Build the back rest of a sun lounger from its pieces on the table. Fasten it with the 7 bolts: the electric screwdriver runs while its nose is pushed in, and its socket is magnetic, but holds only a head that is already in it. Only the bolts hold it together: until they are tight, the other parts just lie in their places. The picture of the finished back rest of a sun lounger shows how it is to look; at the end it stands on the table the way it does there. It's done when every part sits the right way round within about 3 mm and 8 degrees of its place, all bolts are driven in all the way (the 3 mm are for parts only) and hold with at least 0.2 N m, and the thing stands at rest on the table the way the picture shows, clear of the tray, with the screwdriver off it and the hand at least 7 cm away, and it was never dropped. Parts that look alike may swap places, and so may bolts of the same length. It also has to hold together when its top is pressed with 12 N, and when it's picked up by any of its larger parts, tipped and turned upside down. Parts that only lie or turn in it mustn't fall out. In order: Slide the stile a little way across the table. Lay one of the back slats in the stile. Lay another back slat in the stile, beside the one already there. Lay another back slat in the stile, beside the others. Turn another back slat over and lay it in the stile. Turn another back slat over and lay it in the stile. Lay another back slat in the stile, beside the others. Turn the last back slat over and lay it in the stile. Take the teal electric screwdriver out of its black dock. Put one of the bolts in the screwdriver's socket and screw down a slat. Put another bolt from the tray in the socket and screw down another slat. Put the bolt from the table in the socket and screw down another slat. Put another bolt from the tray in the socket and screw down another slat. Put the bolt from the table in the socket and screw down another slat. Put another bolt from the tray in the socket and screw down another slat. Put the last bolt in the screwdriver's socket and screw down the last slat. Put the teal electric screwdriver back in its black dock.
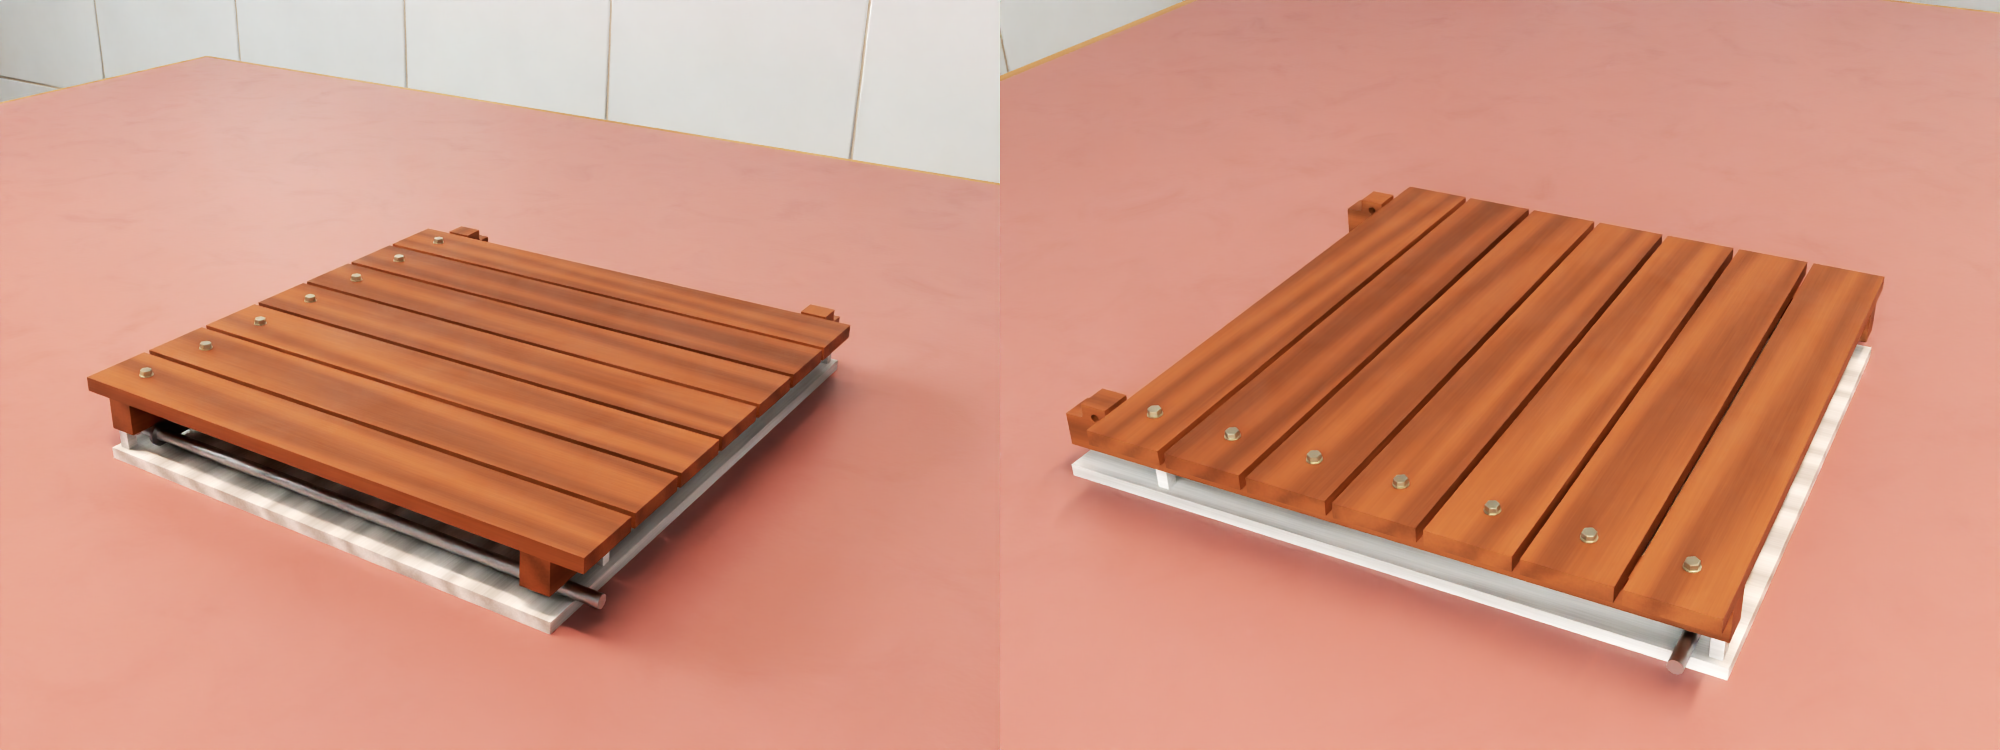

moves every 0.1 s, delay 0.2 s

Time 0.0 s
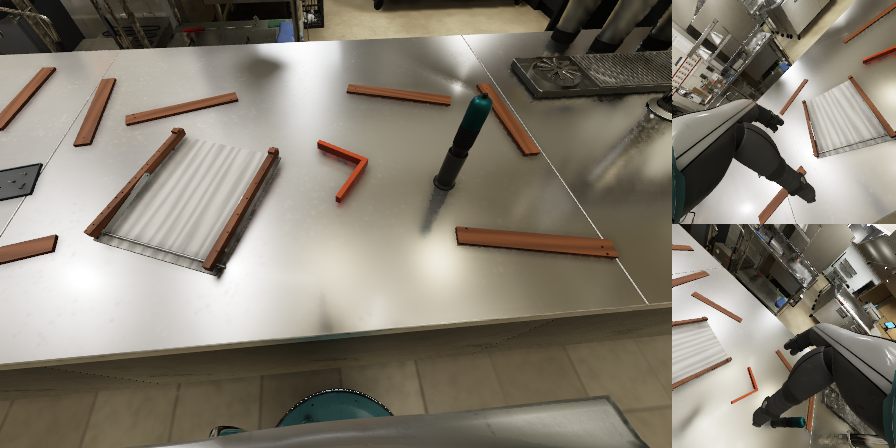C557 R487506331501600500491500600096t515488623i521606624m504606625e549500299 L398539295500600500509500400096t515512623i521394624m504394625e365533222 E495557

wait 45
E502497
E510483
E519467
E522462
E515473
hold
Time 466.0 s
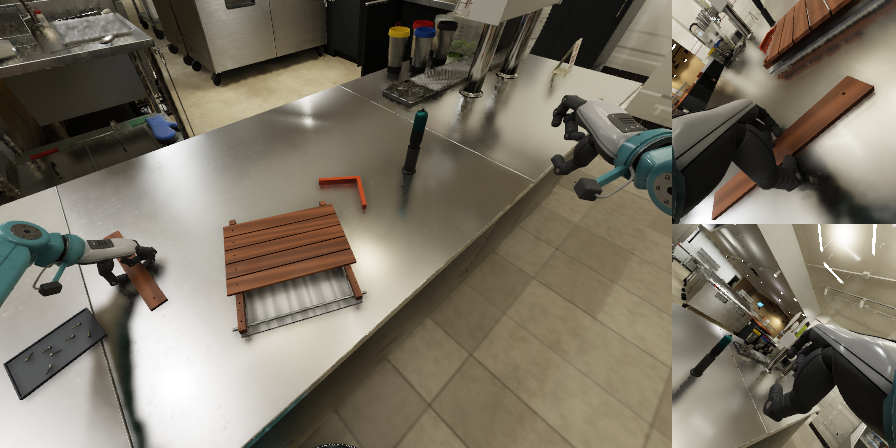C548 R595570359500577564501436577030t516516607i516578608m506543574e613590253 L380650344501600500431501428020t516478606i517430607m506456571e391581268 E500548

Lm500500497e508508501
Lt501490497m500500497
Lm500500497
Lm500500497
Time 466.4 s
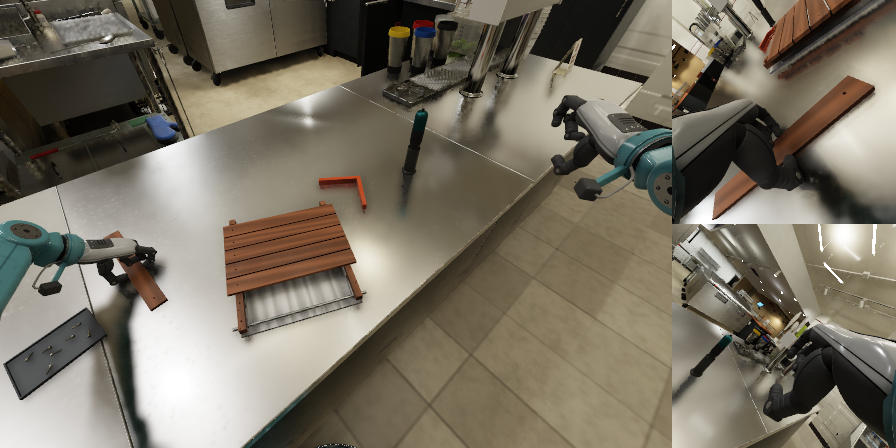C548 R595570359500577564501436577030t516516607i516578608m506543574e613590253 L380650344501600501431501428020t517478607i518430607m506456567e392582268 E500548

L501502500500500500500m500500497
Lm500499498
hold
hold
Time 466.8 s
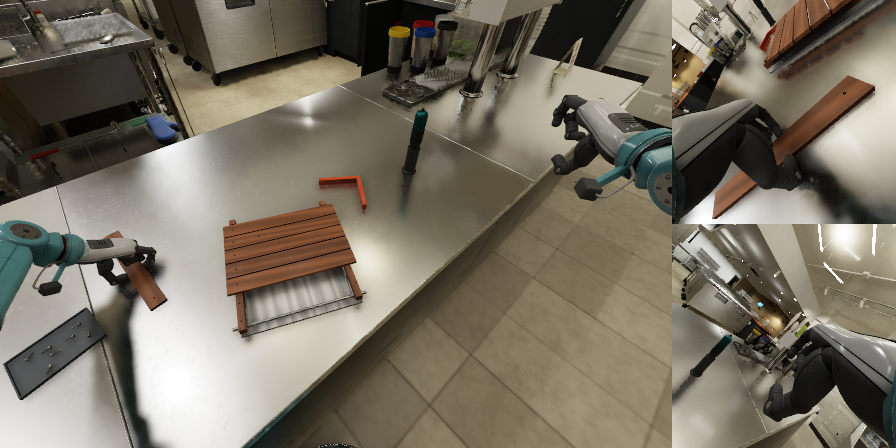C548 R595570359500577564501436577030t516516607i516578608m506543574e613590253 L380650344500600501431501427020t517478606i518430607m506456563e393583269 E500548

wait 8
L501501500
L501499500
L500494500
L500489500
L501482500
L503477499500502500500
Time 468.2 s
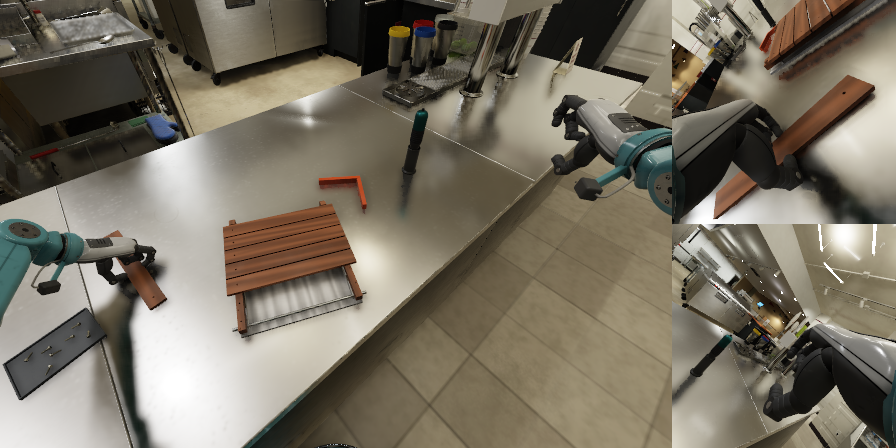C548 R595570359500577564501436577030t516516607i516578608m506543574e613590253 L380648343500600500431501428020t517478607i518430607m506455563e392583268 E500548

L508476497500505500500
L514477497500508501500
L521479496500512501500
L526479495500516501500
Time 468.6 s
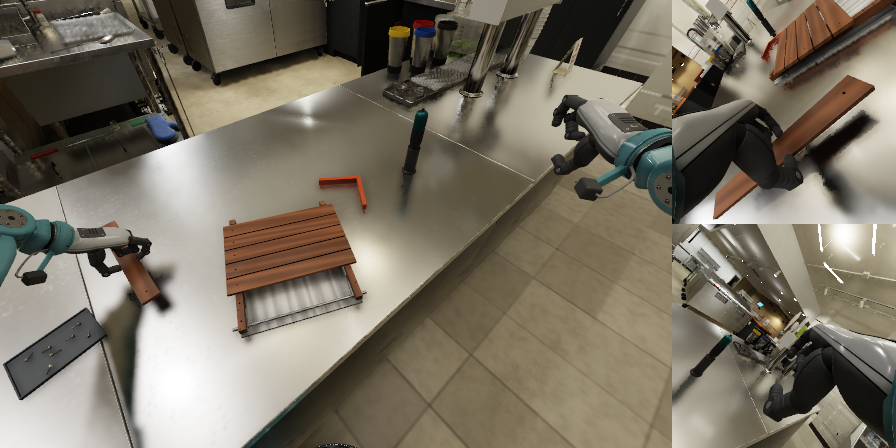C548 R595570359500577564501436577030t516516607i516578608m506543574e613590253 L381640343500600501429500430020t517478607i518430607m506455563e389583264 E500548

L528481494500518501500
L529483495500519502500
L529485495500518502500
L529487496500517501500
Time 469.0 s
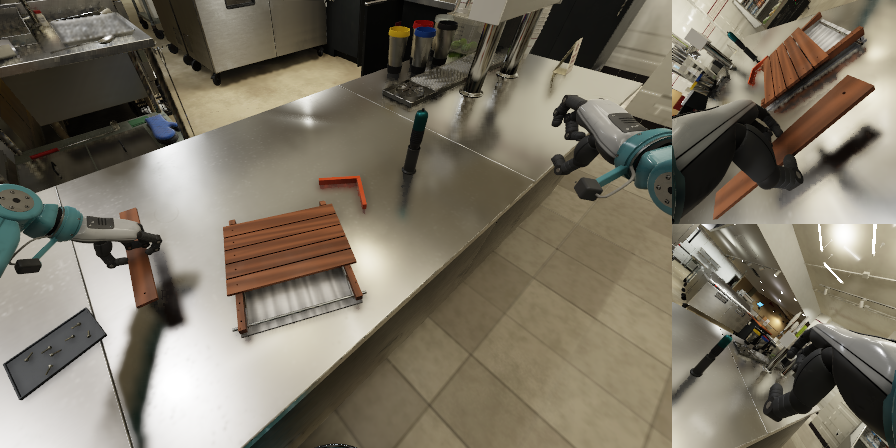C548 R595570359501577564501436577030t516516607i516578608m506543574e613590253 L393631341497600501414498450020t517478607i518430607m506455563e388583262 E500548

L529488496500518501500
L530489496500518501500
L529490495500518501500
L528491495500517501500
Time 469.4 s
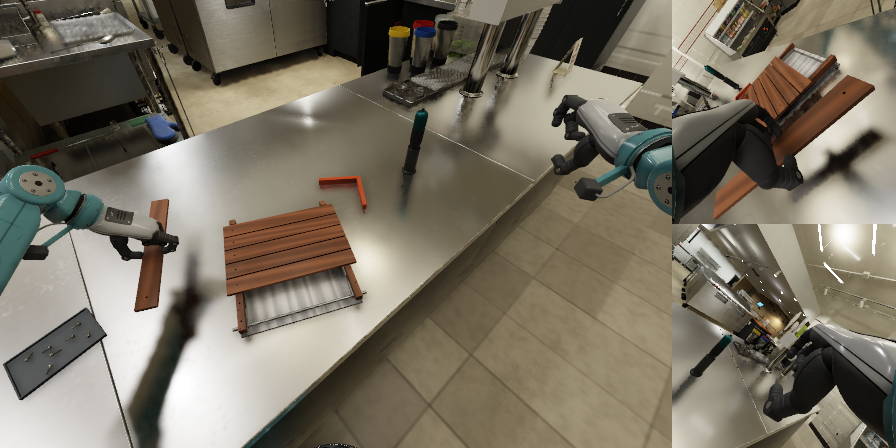C548 R595570359501577564501436577030t516516607i516578608m506543574e613590253 L405625339495600503403496474020t517478607i518430607m506455563e390583265 E500548

L527493495500517501500
L529493495501518502500
L530494494501519502500
L529495494500518502500
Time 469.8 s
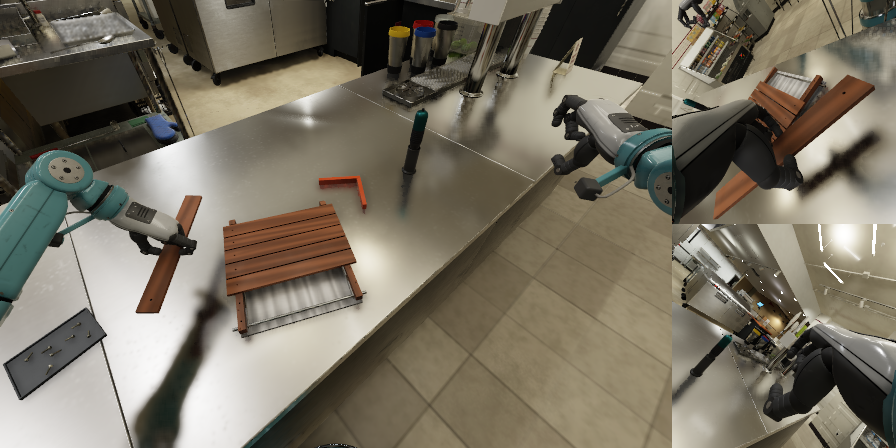C548 R595570359501577564501436577030t516516607i516578608m506543574e613590253 L417622337494600505400494500020t517478607i518430607m506455563e393583269 E500548

L528497494500518501500
L528498495500517501500
L529499495500517501500e508494513
L528500495500518502500
